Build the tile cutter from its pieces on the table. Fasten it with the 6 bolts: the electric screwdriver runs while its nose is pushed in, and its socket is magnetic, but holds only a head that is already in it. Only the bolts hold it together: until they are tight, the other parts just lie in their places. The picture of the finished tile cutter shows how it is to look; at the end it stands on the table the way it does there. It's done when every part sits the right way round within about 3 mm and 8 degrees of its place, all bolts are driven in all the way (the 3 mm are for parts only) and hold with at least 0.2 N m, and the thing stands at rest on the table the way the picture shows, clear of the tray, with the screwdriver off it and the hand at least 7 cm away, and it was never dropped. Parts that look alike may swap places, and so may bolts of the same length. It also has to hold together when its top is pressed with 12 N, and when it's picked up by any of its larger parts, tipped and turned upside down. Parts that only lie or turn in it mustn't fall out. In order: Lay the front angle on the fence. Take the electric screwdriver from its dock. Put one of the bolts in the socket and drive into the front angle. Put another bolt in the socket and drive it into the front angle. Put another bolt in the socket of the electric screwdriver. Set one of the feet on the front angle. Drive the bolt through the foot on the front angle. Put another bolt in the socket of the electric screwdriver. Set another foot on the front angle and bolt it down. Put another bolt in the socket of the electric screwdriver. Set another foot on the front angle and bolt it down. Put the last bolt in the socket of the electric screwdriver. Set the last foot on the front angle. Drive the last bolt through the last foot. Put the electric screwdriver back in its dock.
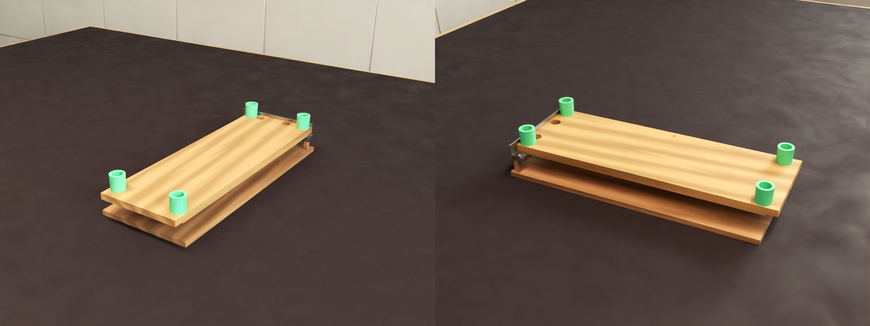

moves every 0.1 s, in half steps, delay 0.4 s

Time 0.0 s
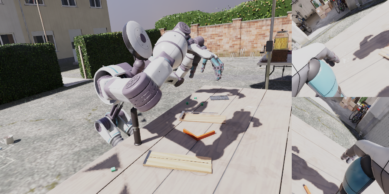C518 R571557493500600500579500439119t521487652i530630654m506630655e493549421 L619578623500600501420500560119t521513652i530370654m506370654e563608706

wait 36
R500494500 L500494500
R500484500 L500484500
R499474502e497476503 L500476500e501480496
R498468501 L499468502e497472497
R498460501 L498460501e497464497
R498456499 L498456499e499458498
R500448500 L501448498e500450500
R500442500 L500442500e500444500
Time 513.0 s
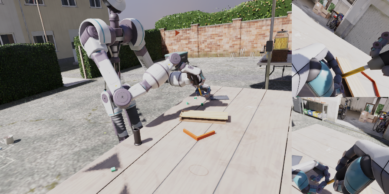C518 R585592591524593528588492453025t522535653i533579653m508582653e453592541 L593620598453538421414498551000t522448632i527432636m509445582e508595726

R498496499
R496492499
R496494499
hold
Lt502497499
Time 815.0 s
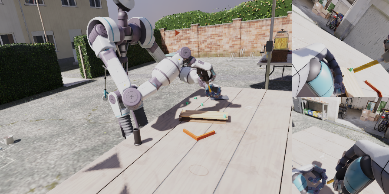C518 R597582575522592531589495454024t523536653i534579653m508582653e470587522 L608619585452539421414498551000t524449633i528434635m509444580e543577730

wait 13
Li500504499
hold
hold
R498500493504498499500
R497504487509496498500
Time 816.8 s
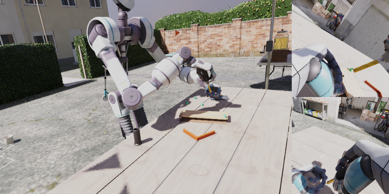C518 R597582575522592531589495454024t523536653i534579653m508582653e470587522 L608619585452539421414498551000t524449633i528434635m509444578e543577730

R496508478515496498500
R497510474519496497500
R497510474517496498500
R498506483513496497500
R499500489
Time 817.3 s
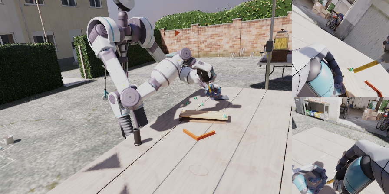C518 R597583573522591536590496456024t523536653i534579653m508582653e468588521 L608619586452539421414498551000t524450633i528435635m509444578e543577730

hold
Lt502495497
hold
hold
hold
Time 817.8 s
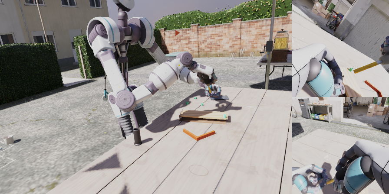C518 R597585569522586547591499458024t523536653i534579653m508582653e462589519 L608619585452539421414498551000t524450633i528435635m509444578e543577730

R500498500
Lt501495497
hold
hold
hold
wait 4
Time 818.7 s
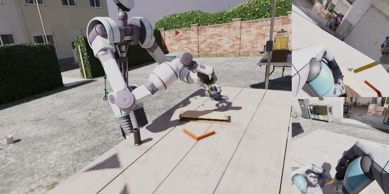C518 R597585569522586547591499458024t523536653i534579653m508582653e462589519 L608619585452539421414498551000t524450633i528435635m509444578e543577730

hold
hold
hold
hold
hold
hold
hold
hold
hold
hold
hold
hold
hold
Li501503498
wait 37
Li500503499
hold
hold
hold
hold
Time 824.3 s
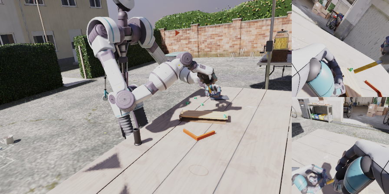C518 R597585569522586547591499458024t523536653i534579653m508582653e462589519 L608619585452539421414498551000t525450633i528434635m509444578e543577730

hold
hold
hold
hold
hold
hold
hold
hold
hold
hold
hold
hold
Rt501526491
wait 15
R499500502
R503506505
R504514507
R506518508
R506518508
R506512508
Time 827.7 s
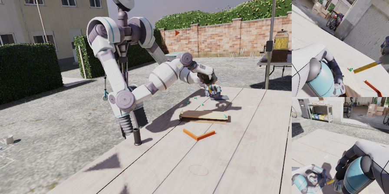C518 R597585569522586547591499458024t523536653i534579653m508582653e462589519 L608619585452539421414498551000t524450633i528434635m509444578e543577730

R504508507
L499498502
hold
hold
hold
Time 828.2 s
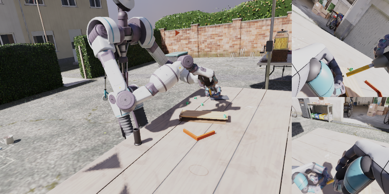C518 R599590572522586547591499458024t523536653i534579653m508582653e462591522 L608619585452539421414498551000t524450633i528434635m509444578e543577730

hold
hold
hold
hold
hold
hold
hold
hold
hold
hold
hold
Rt502526491
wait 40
R500498500
hold
R501500502
hold
R499500502
R499500502
R501502502
